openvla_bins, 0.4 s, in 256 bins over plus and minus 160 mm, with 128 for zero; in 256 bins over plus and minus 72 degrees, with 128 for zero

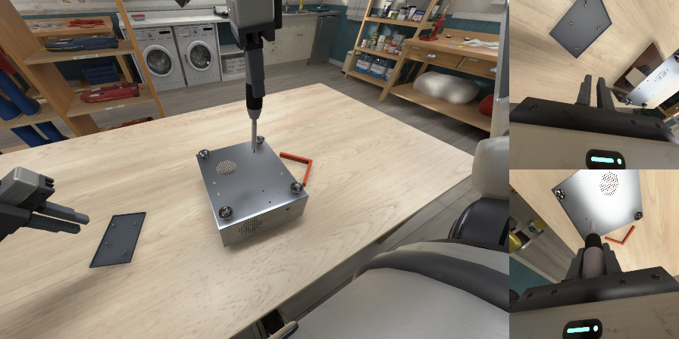R 3 -150 325, 12 68 72, -19 -70 69, 31. L -350 106 358, 36 51 78, 63 -75 20, 12. Base. Head -27 45. Camera 500, 0 -71 -71

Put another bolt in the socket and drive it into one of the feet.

163 124 181 128 123 123 2 108 151 172 104 82 106 27 128 128 128 128 128
